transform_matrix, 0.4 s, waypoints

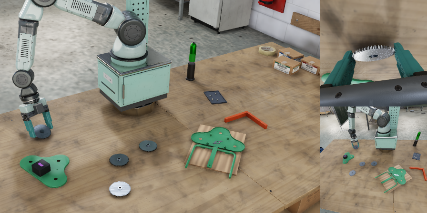R 15 -444 788, 31 9 -95, -28 96 0, 73. Camera 1353 -860 1736, -68 51 -52, 57 82 5
matrix: -0.908 -0.280 0.313 0.015 -0.265 0.960 0.091 -0.444 -0.326 0.000 -0.945 0.788; gripper: 0.073

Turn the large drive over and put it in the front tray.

matrix: -0.981 -0.179 0.078 0.012 -0.178 0.984 0.017 -0.440 -0.080 0.003 -0.997 0.804; gripper: 0.069
